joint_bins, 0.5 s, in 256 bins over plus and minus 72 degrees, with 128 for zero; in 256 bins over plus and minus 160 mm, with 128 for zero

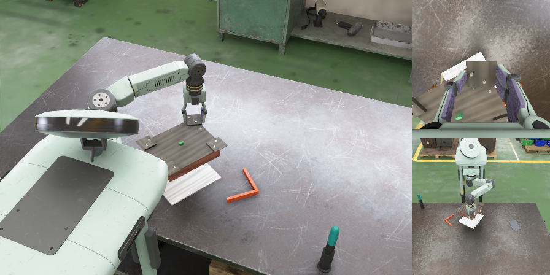R joints -46 112 86 88 69 96 -73, 762 2 207, -1 4 -100, 49 -87 -4, 58. Torso joints 615. Base. Camera -530 -610 1448, 67 29 -69, 39 -92 -1

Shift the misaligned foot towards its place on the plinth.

128 128 128 128 128 128 128 96 128 128 128 128
